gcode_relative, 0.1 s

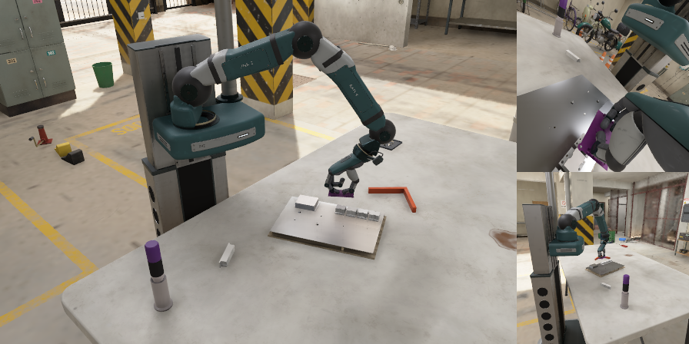R 317 352 84, 11 -8 -99, -69 -72 -2, 0, tips 18 34 106, 19 56 108, 7 43 71. Base. Camera 1221 -434 815, -77 42 -48, 50 87 -4

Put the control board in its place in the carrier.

G91 G1 X-2.8 Y-16.0 Z-4.5 A0.2 B-0.3 C-1.5 S0.0
